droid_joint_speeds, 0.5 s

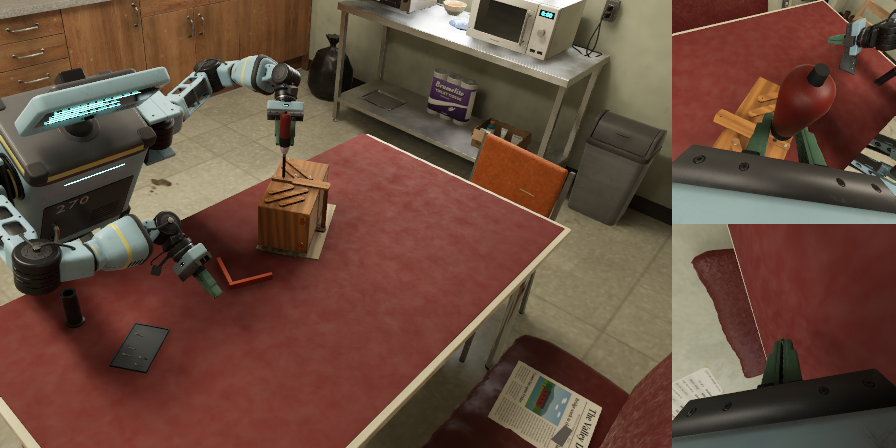R joints 115 8 -97 100 30 -81 1, 583 66 139, 80 13 -59, -58 -10 -81, 2. L joints 104 119 -59 107 138 -73 -52, 345 523 315, 52 -49 -70, -68 -73 0, 33. Torso joints 360. Base. Camera 1482 -586 1174, -51 63 -59, 73 68 8

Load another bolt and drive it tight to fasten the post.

[0.31, -0.22, -0.47, 0.06, -0.61, 0.31, -0.60, 1.00, 0.01, 0.01, -0.01, 0.01, 0.00, 0.01, -0.01, 0.79, -0.005, 0.000, 0.000, 0.000]
